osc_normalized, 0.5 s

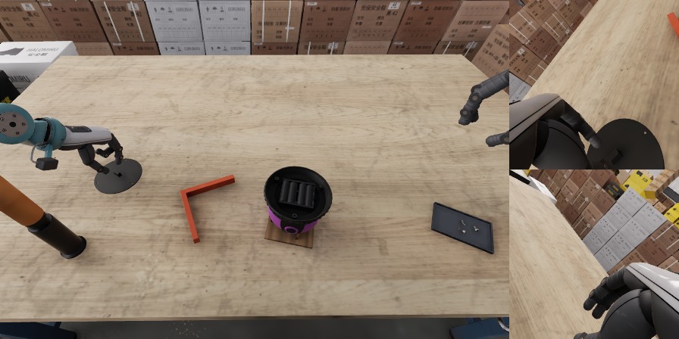R 478 -345 254, 19 9 -98, 89 41 21, 29, tips 15 25 124, 24 69 125, 6 69 125. L 591 354 38, 0 0 -100, -84 54 0, 9, tips 15 -30 124, 16 -64 125, 6 -44 74. Base. Head 0 50. Camera 186 0 500, 64 0 -77, 0 -100 0

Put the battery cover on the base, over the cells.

[0.000, 0.000, 0.000, 0.000, 0.000, 0.000, 0.39, 0.000, 0.000, 0.000, 0.000, 0.000, 0.000, 0.000, 0.000, 0.000, -0.014, -0.021, -0.072, 0.001, 0.001, 0.028, 0.80, 0.000, 0.000, 0.000, 0.000, 0.000, 0.000, 0.000, 0.000, 0.000, 0.000, 0.000, 0.000, 0.000, 0.000]
